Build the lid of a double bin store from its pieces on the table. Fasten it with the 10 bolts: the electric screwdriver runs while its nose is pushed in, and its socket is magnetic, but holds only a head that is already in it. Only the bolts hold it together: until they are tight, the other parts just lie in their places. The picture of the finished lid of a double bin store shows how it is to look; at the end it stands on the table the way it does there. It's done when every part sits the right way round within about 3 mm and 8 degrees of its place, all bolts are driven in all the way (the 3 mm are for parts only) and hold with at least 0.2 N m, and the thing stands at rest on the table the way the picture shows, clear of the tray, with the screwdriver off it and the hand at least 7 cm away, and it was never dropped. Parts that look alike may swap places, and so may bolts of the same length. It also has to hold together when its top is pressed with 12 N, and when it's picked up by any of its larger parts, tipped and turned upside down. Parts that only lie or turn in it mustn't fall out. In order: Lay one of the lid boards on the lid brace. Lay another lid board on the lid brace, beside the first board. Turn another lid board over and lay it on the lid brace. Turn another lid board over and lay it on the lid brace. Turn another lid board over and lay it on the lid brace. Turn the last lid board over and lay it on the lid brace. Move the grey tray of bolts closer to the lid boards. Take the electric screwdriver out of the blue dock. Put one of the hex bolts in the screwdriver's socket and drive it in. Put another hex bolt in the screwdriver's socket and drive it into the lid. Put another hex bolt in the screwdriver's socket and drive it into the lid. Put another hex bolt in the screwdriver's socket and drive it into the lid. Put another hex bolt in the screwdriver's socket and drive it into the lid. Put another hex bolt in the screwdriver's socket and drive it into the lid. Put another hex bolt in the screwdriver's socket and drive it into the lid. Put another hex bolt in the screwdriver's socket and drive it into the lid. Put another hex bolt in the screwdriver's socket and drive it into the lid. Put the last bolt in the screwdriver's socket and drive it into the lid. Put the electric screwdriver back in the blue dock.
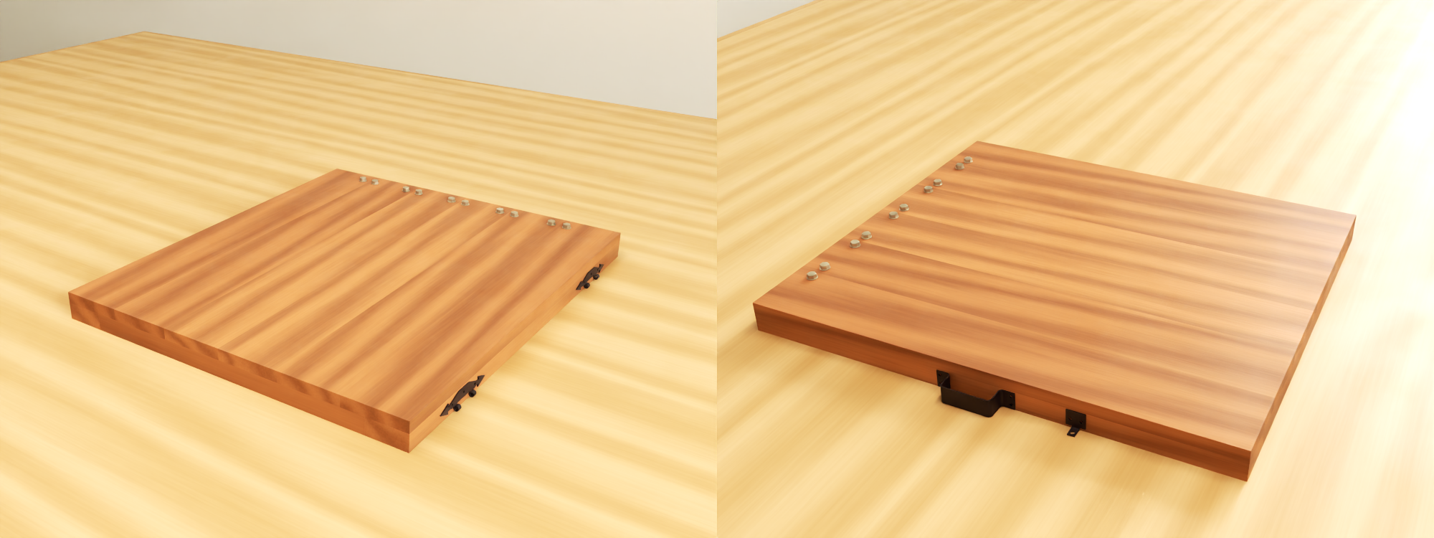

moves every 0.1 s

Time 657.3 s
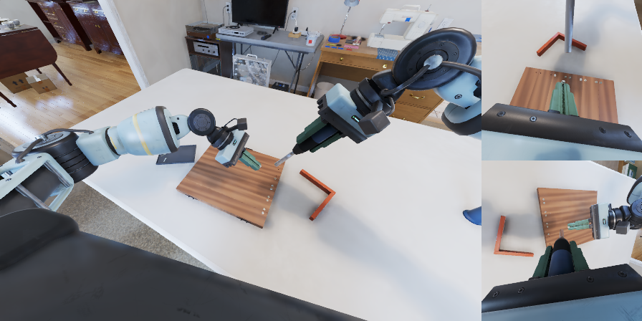C550 R539566321452587513416450522032e618530259 L516599328574564480465511407001e404563308 E514550

L529490485482485498500e513500506
L519490491490492499500
L510490496
L504493498
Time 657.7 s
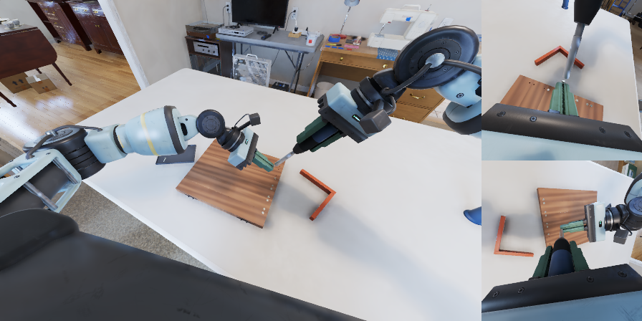C550 R538565321452587513416450522032e618530259 L524594324577561480475499403001e408562310 E514550

hold
hold
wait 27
R500500500
R500502501
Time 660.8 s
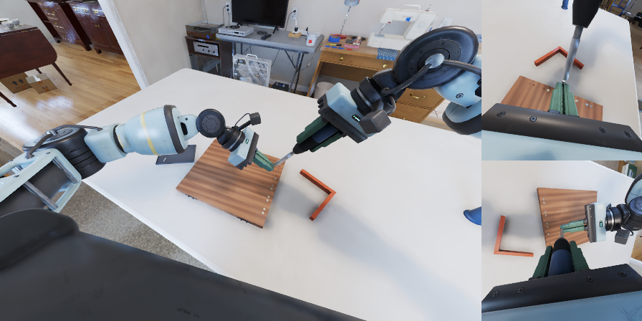C550 R538566321452587513416450522032e618530259 L524594324577561480475500403001e408562310 E514550

R499504501
R499504500
R498502499
R498500500
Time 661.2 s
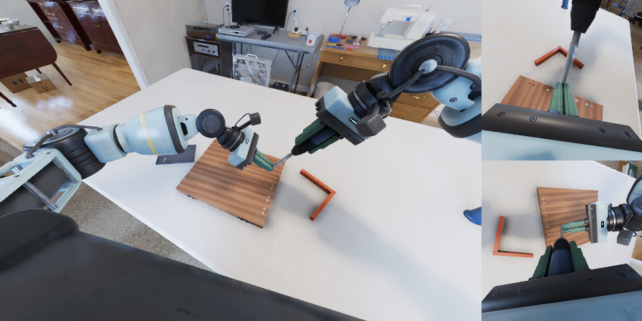C550 R538567321452587513416450522032e618531259 L524594324577561479475500403001e408562310 E514550

R499500501
R500501501
R501501501
R501501500
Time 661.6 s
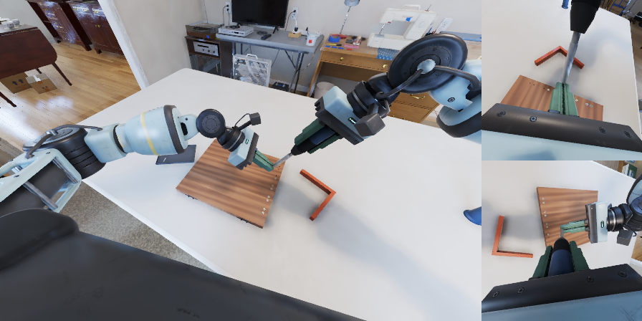C550 R538567321452587512416450522032e617531259 L524594324577561480475500403001e408561310 E514550

R500501499
R499501498
R498501499 L500498500
R497502500
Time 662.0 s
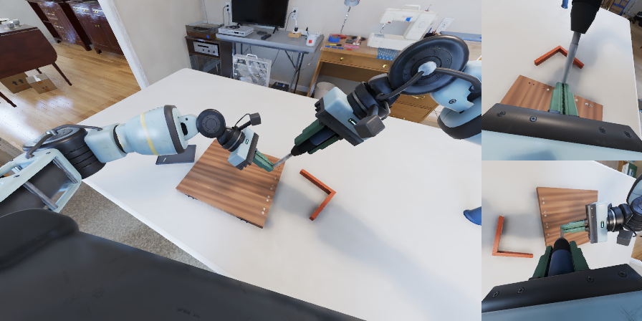C550 R538568321452587513416450522032e618531259 L523594324576561479474499403001e409561310 E514550

R497504501
R496505501
R497505501
hold
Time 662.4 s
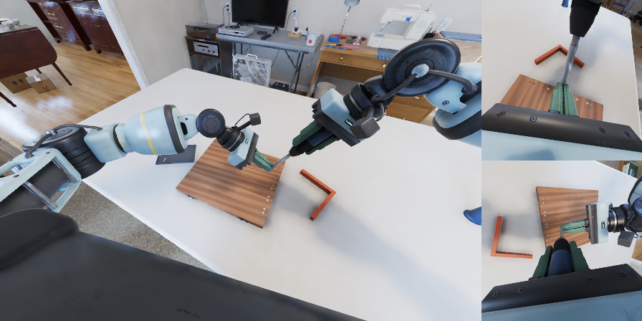C550 R537569321452587513416450522032e617532260 L523594325576562480475499403001e408561310 E514550

R498503500
hold
hold
hold
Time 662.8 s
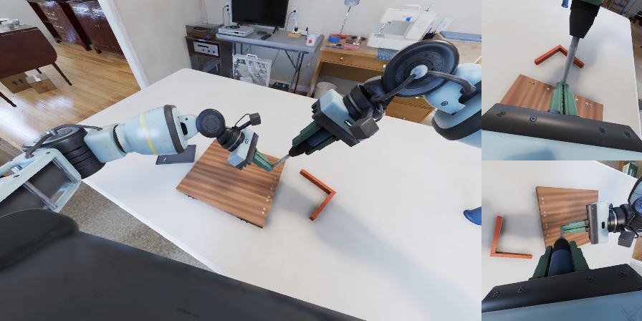C550 R537569321452587513416450522032e617532260 L523594325576561480474499403001e408561310 E514550

R499501500
R500499500
R501498500
R501498499
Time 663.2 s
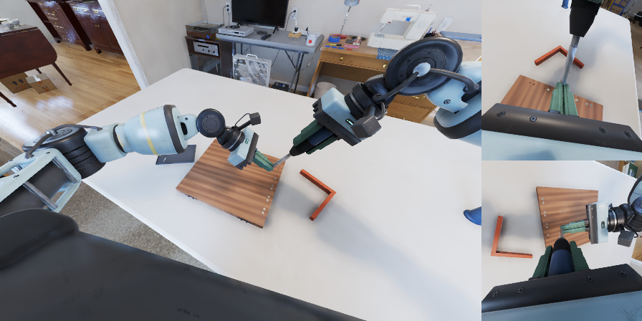C550 R537568321452587513416450522032e617532260 L523594324577561480475500403001e408561310 E514550

R501498499
hold
hold
hold
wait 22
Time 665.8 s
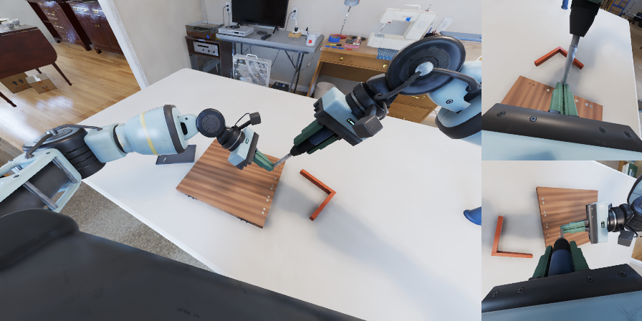C550 R537568321452587513416450522032e617532259 L524594324577561479474500403001e408561310 E514550

L500500500500500500514
L500500500500500500509
hold
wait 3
L497498501
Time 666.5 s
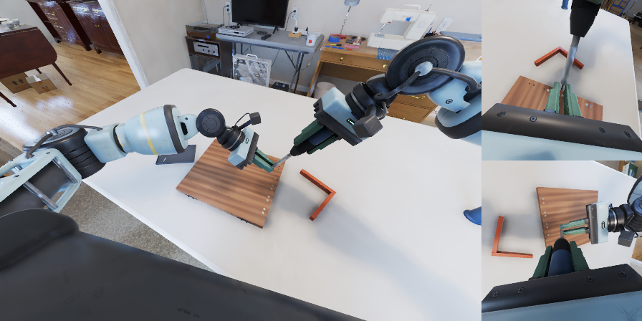C550 R537568321452587513416450522032e617532260 L524594324577561479474500403010e409561310 E514550

L490493502
L486489503
L487489503
R500500502500500499500 L488496501
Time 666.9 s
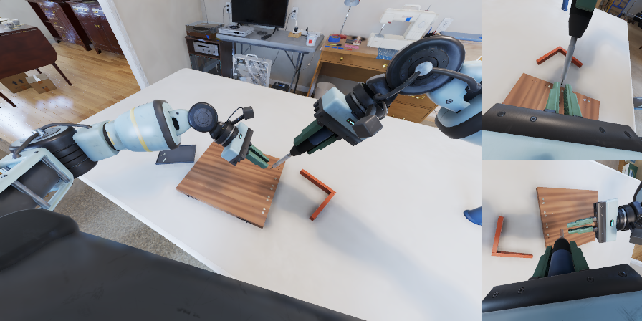C550 R537568321452587513416450522032e617532260 L519590326577561480475500403010e405560309 E514550

R499501507499500497500 L489506499
R496505512498500491500 L489519496
R493512515496500484500 L488530492
R492516517495500480500e461483528 L493535491501500501500e494511493
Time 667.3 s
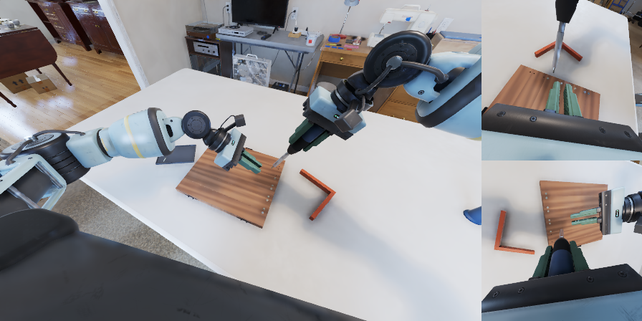C550 R536571326464593509410463523032e610529266 L514597324577561479474499403010e400563306 E514550

R492516518495500478500 L506531492
R494515517495500479500 L514523493
R494516515496500482500 L513516495
R494515512498500487500 L508508498
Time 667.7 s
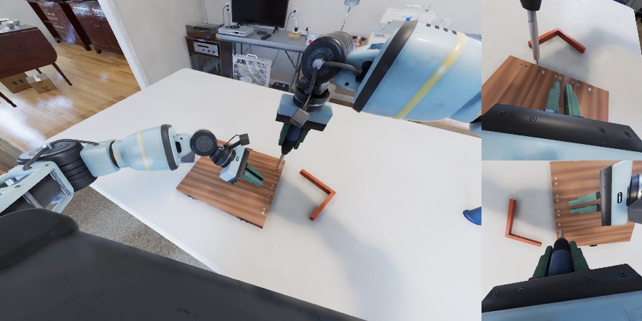C550 R533578333494600501403494525032e590524277 L518608321576561480474500403010e403568306 E514550

R496513506499500494500
R499509502
R500504500500500500500
hold
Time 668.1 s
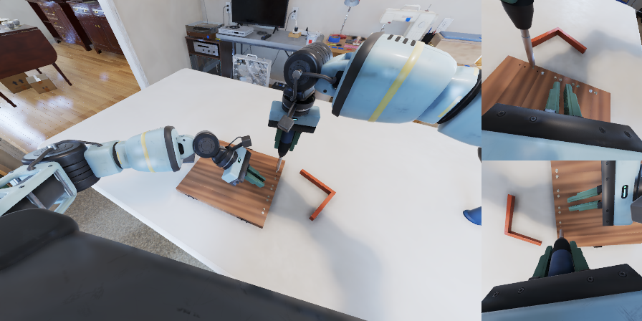C550 R532583335500600500403500525032e586526280 L518609321576562480475500403010e404568306 E514550

L500500500
R500499500
hold
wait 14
R500501497
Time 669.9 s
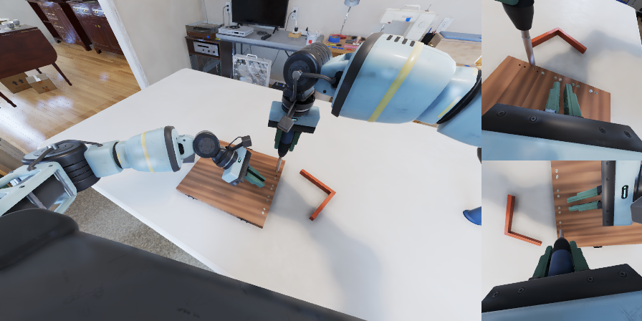C550 R532583335500600500403500525032e586526280 L518609321576562480475500403010e404568306 E514550

R499504494
R499505494
R500505497
R501503499
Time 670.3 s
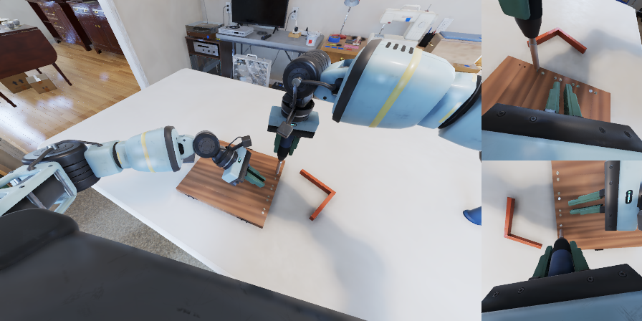C550 R532585333500600500403500525032e587526279 L518609321576561480475500403010e404568306 E514550

R501502500
R500500500
R499500499
R500499499
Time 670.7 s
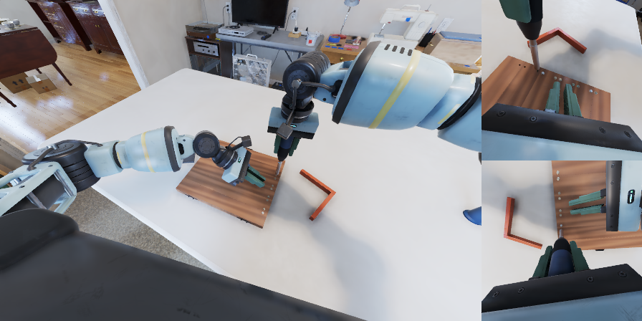C550 R532586333500600501403500525032e587527279 L518609321576562480475500403010e404568306 E514550

R502500499
R501499501
R498499502
R498499500
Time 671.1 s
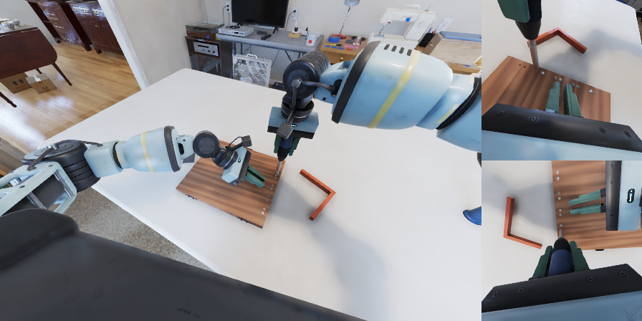C550 R532586333500600500403500525032e587527279 L518609321576562480475500403010e404568306 E514550

R499500497
R501499499
R502499502
R500499502
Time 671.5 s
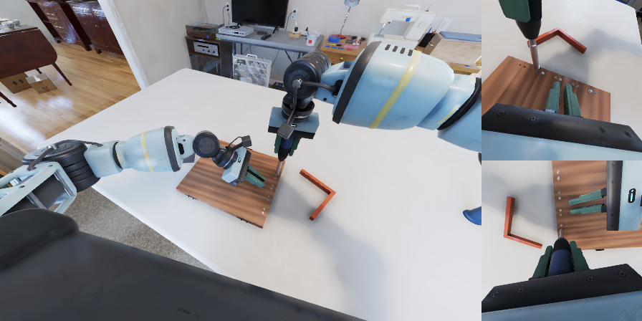C550 R532586333500600500403500525032e588527279 L518609321576562480475500403010e404568306 E514550

R497500500
R498500499
R501499499
R502500499
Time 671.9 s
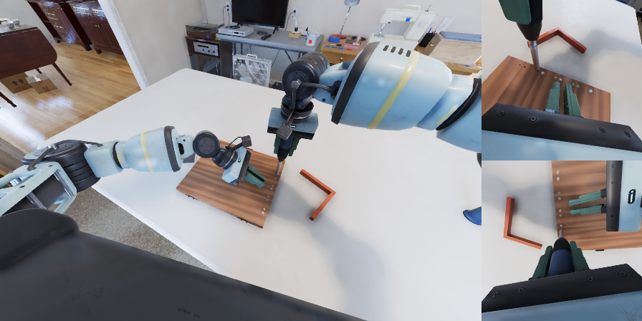C550 R532586333500600500403500525032e587527279 L518609321576562480475500403010e404568306 E514550

R501501500
hold
hold
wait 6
R500500500
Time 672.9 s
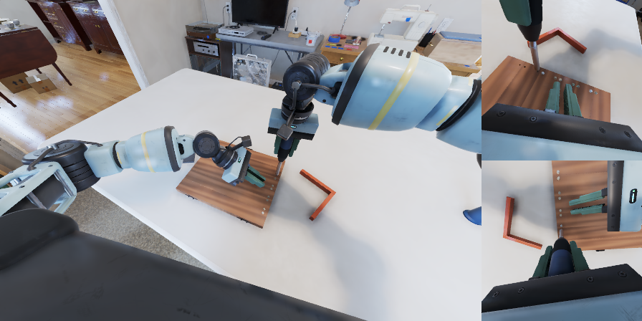C550 R532587333500600500403500525032e588527279 L518609321576562480475500403010e404568306 E514550

R500502500 L500505500
R500505500 L500511499
R499506500 L500512499
R499505499 L501509499
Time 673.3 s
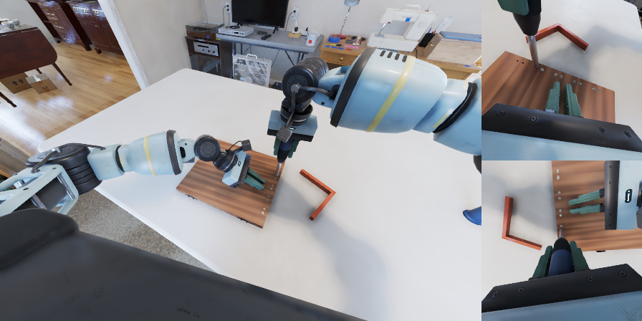C550 R532588333500600500403500525032e587528280 L518613321576562480475500403010e404570305 E514550

R500506499 L501506499
R500507500 L500505500
hold
R500506500
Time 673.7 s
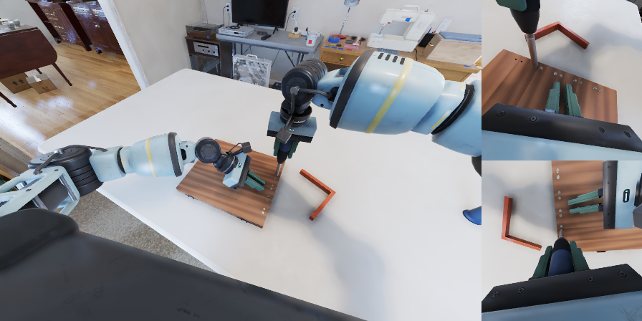C550 R532589333500600501403500525032e587529280 L519614321577561480474500403010e405571305 E514550

hold
hold
hold
hold
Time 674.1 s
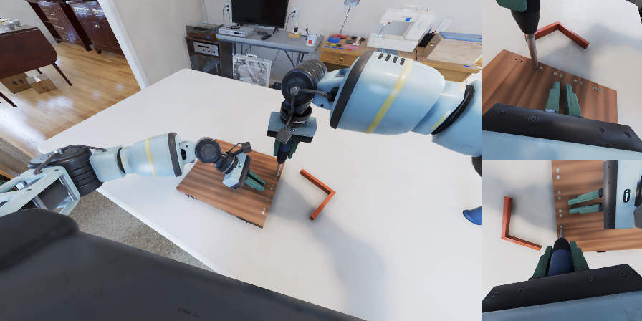C550 R532589333500600501403500525032e588529280 L519614321577561480475500403010e405571305 E514550

hold
R500506500
hold
hold
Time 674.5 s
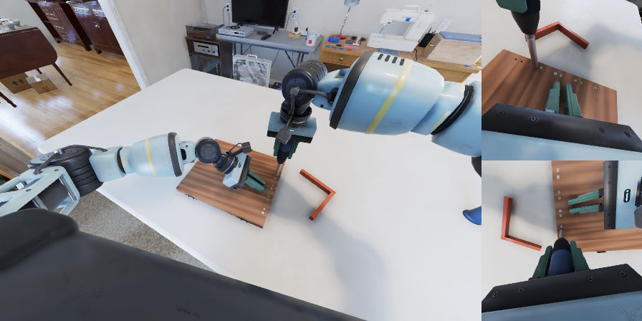C550 R532589333500600501403500525032e588529280 L519614321577561480475500403010e405571305 E514550

hold
R500506500
hold
hold
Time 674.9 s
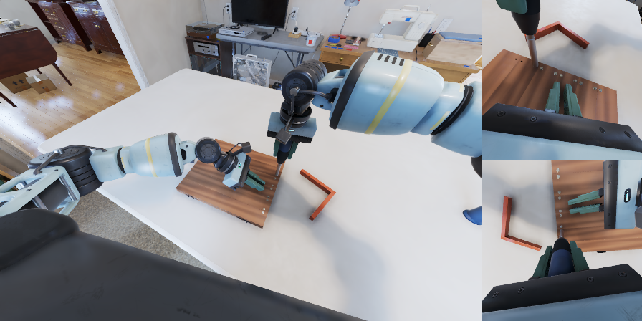C550 R532589333500600501403500525032e588529280 L519614321577561480475500403010e405571305 E514550

hold
hold
hold
hold
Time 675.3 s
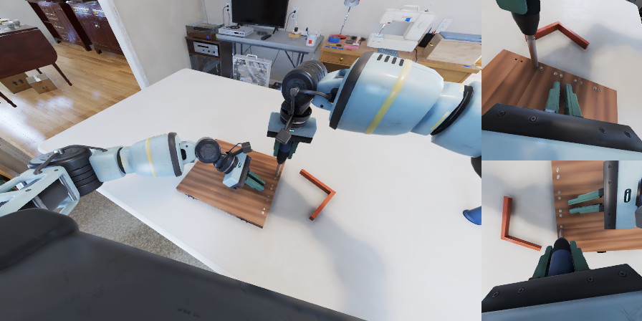C550 R532589333500600501403500525032e588529280 L519614321577561480475500403010e405571305 E514550

R500506501
hold
R500506500
hold
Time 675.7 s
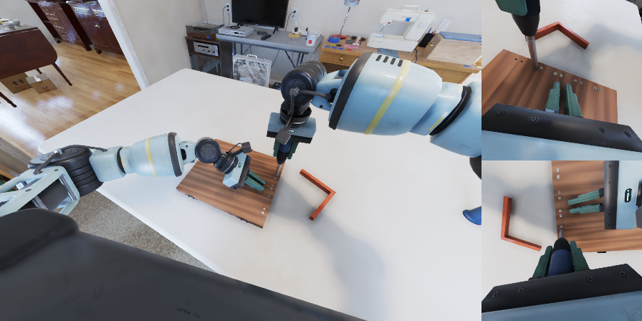C550 R532590333500600500403500525032e587529280 L519614321577561480475500403010e405571305 E514550

R501506500
hold
R500506500
hold
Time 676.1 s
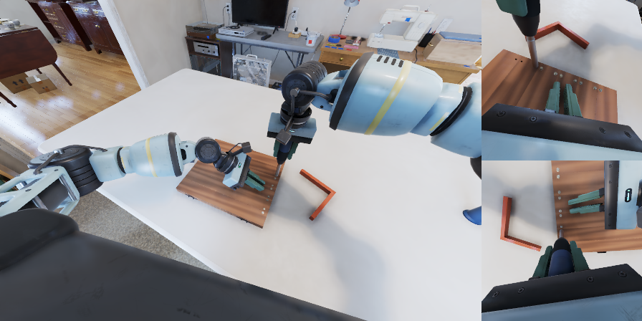C550 R532590333500600501403500525032e588529280 L519614321577561480475500403010e405571305 E514550

hold
R500506501
hold
hold
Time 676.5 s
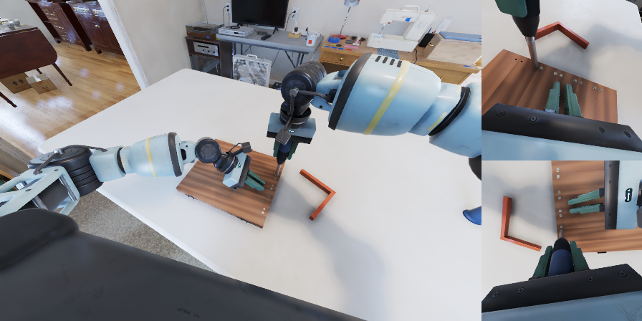C550 R532590333500600500403500525032e587529280 L519614321577561480475500403010e405571305 E514550

hold
hold
hold
hold
